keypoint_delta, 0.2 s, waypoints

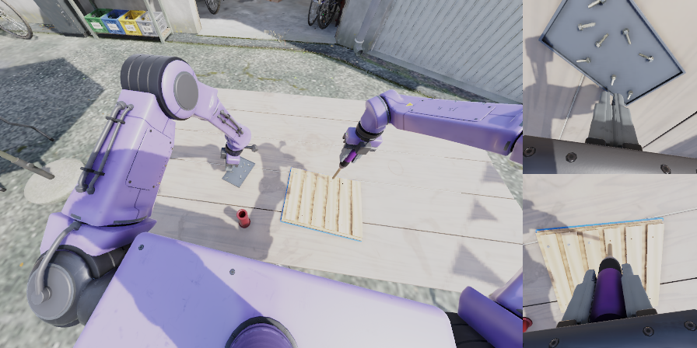R 310 508 365, 0 100 0, 99 0 -15, 31. L -147 660 422, -31 95 -4, 11 0 -99, 4. Base. Camera 1468, 0 86 50, 100 0 0

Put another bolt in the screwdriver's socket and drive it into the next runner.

R500506501511501498491500501 L499512500501501496500501505 B500500500
